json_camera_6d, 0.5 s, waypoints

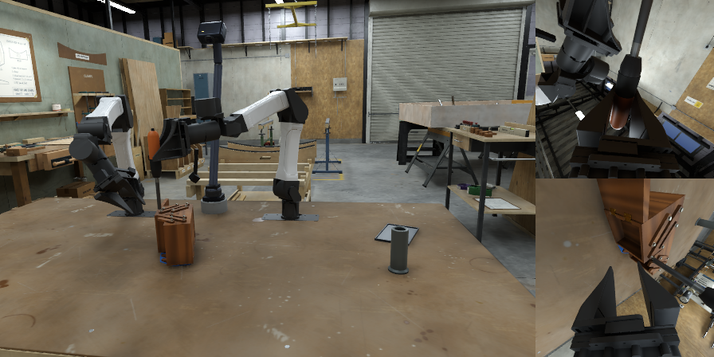R -371 78 1061, 61 79 -8, 79 -61 -2, 40. L -301 -55 1001, -79 23 -57, 61 17 -77, 29. Camera 419, -3 -98 -21
{"right": {"position": [-0.371, 0.078, 1.061], "rotation": [0.060, 0.052, 0.997, 0.794, -0.608, -0.016], "gripper": 0.040}, "left": {"position": [-0.301, -0.055, 1.001], "rotation": [0.082, 0.958, 0.275, 0.609, 0.171, -0.775], "gripper": 0.029}}

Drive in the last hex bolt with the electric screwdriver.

{"right": {"position": [-0.371, 0.078, 1.061], "rotation": [0.059, 0.050, 0.997, 0.794, -0.607, -0.016], "gripper": 0.040}, "left": {"position": [-0.299, -0.055, 1.003], "rotation": [0.089, 0.956, 0.281, 0.609, 0.171, -0.775], "gripper": 0.019}}
